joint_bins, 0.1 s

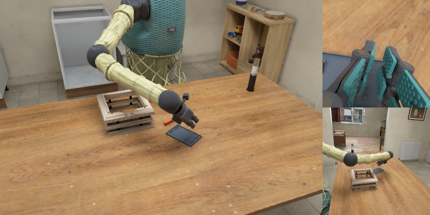R joints 73 43 102 66 -59 -83 -88, 871 -262 91, -19 64 -74, 96 28 -1, 15. Torso joints 627. Base. Camera 1705 -862 816, -74 39 -54, 46 89 1

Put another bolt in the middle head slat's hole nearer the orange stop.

126 126 130 119 129 124 120 33 128 128 128 128
